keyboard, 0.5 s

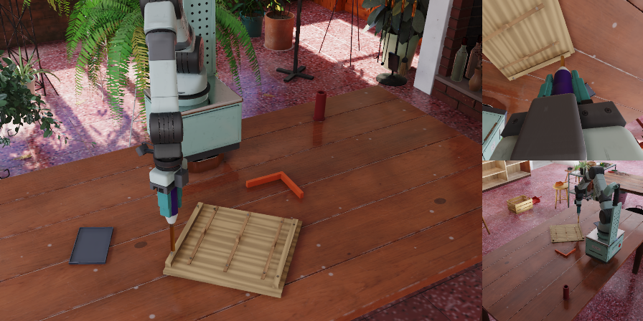R -160 881 1170, 0 100 -1, -46 -1 -89, 35. Camera 1068, 1 54 84, 100 -2 0

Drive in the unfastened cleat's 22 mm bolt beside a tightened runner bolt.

> a4 f3 w1 x10
